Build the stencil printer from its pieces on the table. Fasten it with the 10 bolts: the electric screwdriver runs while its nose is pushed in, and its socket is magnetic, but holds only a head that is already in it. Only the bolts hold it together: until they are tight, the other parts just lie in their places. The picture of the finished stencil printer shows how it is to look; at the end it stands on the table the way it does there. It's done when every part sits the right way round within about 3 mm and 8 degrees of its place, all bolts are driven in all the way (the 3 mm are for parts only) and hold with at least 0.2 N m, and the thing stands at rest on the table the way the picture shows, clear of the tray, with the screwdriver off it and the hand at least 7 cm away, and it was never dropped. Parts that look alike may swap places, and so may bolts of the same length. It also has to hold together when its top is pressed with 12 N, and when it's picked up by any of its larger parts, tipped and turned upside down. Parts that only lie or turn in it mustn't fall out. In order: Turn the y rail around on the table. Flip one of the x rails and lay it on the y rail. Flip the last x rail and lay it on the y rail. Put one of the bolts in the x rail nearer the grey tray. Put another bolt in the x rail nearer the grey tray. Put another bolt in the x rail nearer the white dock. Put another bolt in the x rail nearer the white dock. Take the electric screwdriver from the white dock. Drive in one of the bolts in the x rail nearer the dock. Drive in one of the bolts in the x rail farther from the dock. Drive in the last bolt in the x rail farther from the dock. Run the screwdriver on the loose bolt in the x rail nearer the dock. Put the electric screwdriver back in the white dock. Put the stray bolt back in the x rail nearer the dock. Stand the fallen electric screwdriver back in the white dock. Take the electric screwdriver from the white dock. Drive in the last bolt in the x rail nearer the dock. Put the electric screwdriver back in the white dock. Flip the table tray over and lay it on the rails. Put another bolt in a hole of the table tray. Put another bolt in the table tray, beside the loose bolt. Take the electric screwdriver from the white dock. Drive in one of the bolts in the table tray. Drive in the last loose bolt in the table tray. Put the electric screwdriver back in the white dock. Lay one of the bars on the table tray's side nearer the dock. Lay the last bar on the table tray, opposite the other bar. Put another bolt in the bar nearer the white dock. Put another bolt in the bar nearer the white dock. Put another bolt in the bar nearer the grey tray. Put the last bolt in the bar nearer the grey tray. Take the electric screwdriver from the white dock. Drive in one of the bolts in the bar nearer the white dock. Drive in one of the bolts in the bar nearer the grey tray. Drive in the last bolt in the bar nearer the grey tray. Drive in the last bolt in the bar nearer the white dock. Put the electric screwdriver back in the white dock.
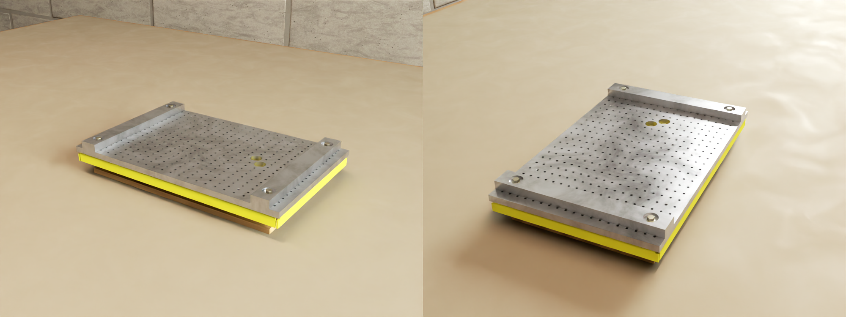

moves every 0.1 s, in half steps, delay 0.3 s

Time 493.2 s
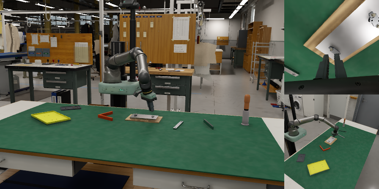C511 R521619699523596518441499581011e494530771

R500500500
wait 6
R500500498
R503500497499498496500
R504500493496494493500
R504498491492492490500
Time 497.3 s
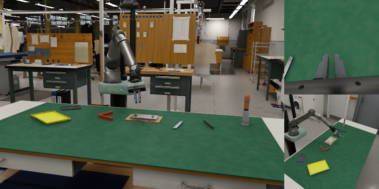C511 R499599669510576436401516503011e461500771

R506540534531538489500e519532488
R518534539532534487500e517530488
R529530544532530485500e517528490
R535526543530526485500e516528492
R539522542529520482500e514526493
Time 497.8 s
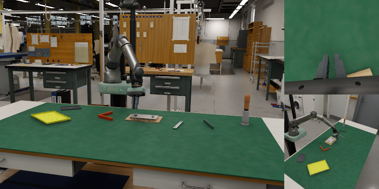C511 R493611674492592461416514552011e466509767

R546516542529516482500e514524493
R547510538526514484500e514524493
R547508536525512483500e512522495
R546504533523510483500
R543498529520508484500e509516496
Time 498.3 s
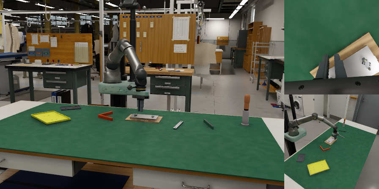C511 R503617686501600491432507573011e471516765

R538498523518506486500
R536498521515504489500e509514498
R525498516512504491500
R522496513508502492500
R515496508506502493500e504504501
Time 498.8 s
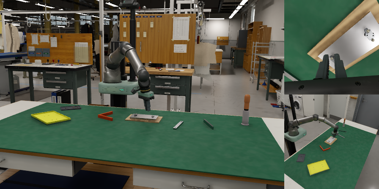C511 R516618695516598510440501580011e473521763

R509498504
R503500503502500499500
hold
R500500500
hold
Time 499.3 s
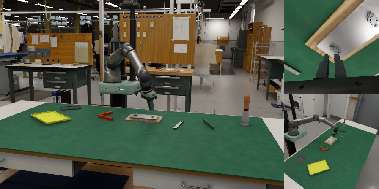C511 R521617698523596517442499581011e475523763

hold
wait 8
R498500501500502500500
R493500504502504500500
R484500507504508501500
R473500510506512499500
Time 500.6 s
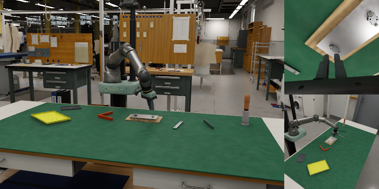C511 R521617698523596518442499581011e475523763

R461500516508518500500
R452500522510522500500
R443498524514526501500
R436498528516530502500
R433498530518532504504
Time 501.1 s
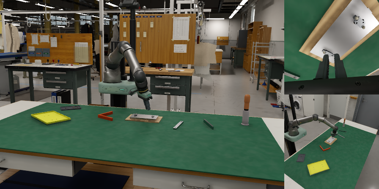C511 R514618701525595520452494587011e471519763

R432498529518532504500e472476506
R430502529518532504497
R432500529518530504500
R432500529519530505500
R431502531519530505500
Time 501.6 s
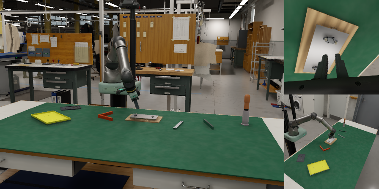C511 R495617709530592527480479596014e462511764

R431502531519530505500
R432502529519530507500
R432502529521530507505e475496500
R432500529521530507500
R430498529521528507497
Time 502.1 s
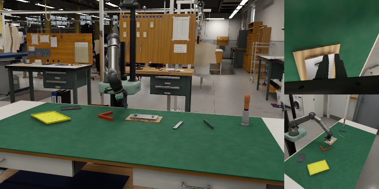C511 R476618717535588533510462592012e452506765

R430498529521528507500
R430498527521528507500
R432500529523528507500e478504497
R431500531522528509500
R432500529522526509500
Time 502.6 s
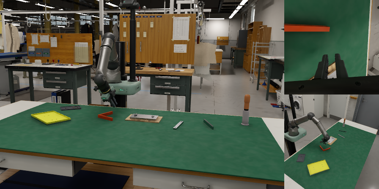C511 R458618725539584539535448578014e444505766

R432500529522526509505
R434500528522526509500
R434498528524526512497
R434496528524526512500
R434498528524524512500e477518493
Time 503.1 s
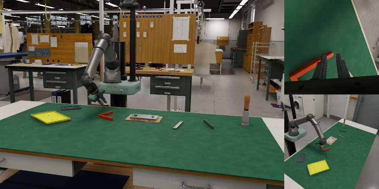C511 R439618733543578545557437553019e436506765

R430498527524524512500
R432498525524524512500
R432498529524524512500
R432498529524524512504
R434498528526522512500e475530492
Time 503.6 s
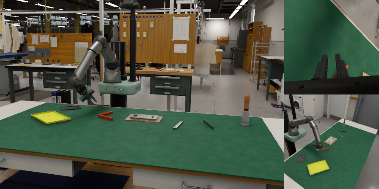C511 R418617741548571551575437518016e428510763

R434498526526522512500
R436500526525522514497
R434500528525520514500
R434500528525520514500
R432500527527520515500
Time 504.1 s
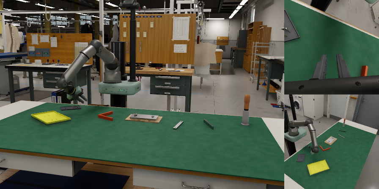C511 R399616749552564556583446485020e420517761

R432498527527520515500e466542496
R432500527527520515500
R434502528525518516505
R436504526525518516500
R439506525527516517497
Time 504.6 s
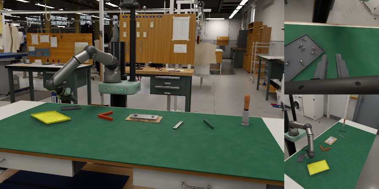C511 R380616757555557561583465457017e410527761

R443514524525514514500
R452522522520512511500
R462530520514510510500
R476536515511508507500
R487536511507504504500e489542504
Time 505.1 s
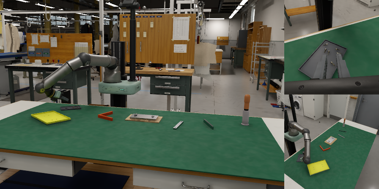C511 R363618764557549565578490439019e398540763

R496532507503502503500
R501526504
R501518502
R502510500
hold
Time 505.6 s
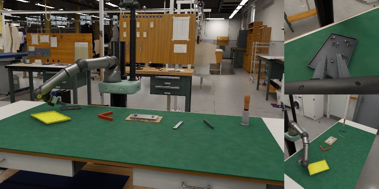C511 R358627767559547566575499434019e392552765

R500502500
hold
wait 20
R500500500500500500503
R501504502500498500500
R505508505500498500490
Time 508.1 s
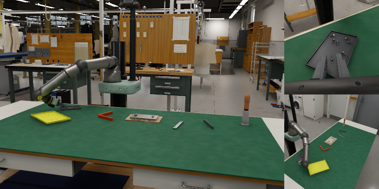C511 R358629767558547566575499434019e392553765

R508512510500496500500
R508512510500496500494
R508512508
R505512505500498500500
R501508502
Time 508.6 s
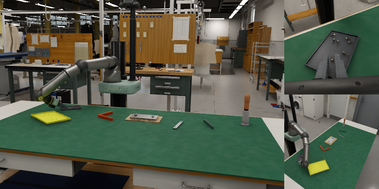C511 R359631769557547567576499436012e393553764

R500504500
hold
hold
hold
hold
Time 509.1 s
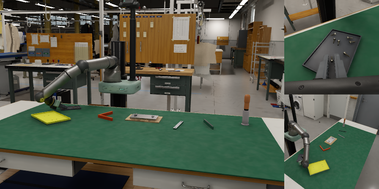C511 R360633770556547568577499437011e394554764

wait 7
R501502502
R501500502
hold
hold
hold
hold
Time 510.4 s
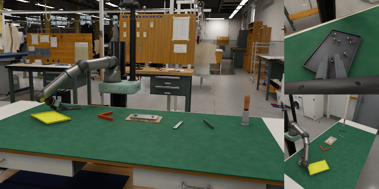C511 R360633770556547568577499437011e394554763

hold
hold
hold
R500500500500500500489
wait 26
R500498500
R500496500
R500492500
R504484499498500500500
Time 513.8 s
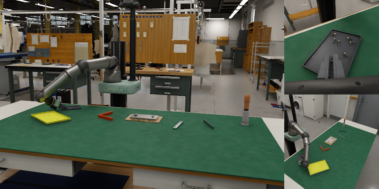C511 R360633770556547568577499437006e394554763

R509472498496498499500
R516460493492498498500
R523452491489496495500
R534448487485496494500
R545450482479494493500e545424492
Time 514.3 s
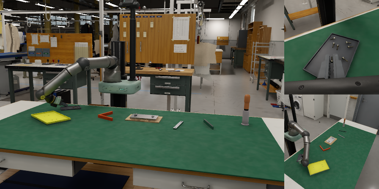C511 R362628770556549567578497437006e396549763

R556456480475492494500
R567466477475492494500
R575478470473492494500
R580488465473490494500
R584496464473488494500e556448507
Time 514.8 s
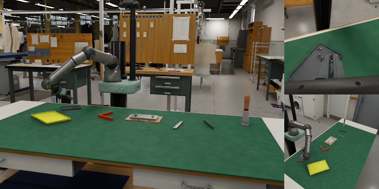C511 R374615765555558560581481444006e406529761

R586500467472488496500
R588498467472490496500
R588496467472488496500e552452514
R586498465474488496500
R586498465474488498500
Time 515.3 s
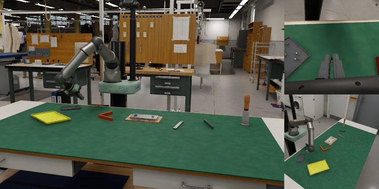C511 R398613756553570549584464460006e421512763

R586498465474486498500
R588500465474486498500e548466522
R586500465473486500500
R586498465473486500500
R588498467473484500500
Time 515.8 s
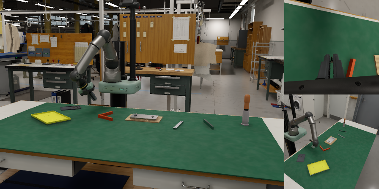C511 R422612746549579536587454482006e435500768

R589502470473484502500
R590500468475484502500e547480519
R586498465475484502500
R586500465474484504500
R586498465474484504500
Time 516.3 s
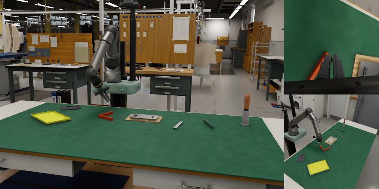C511 R447612737544587522588453507006e446491774

R588500465476482505500
R586502467476482505500e544498514
R584500466476484507500
R586498467476484507500
R586498467478482507500
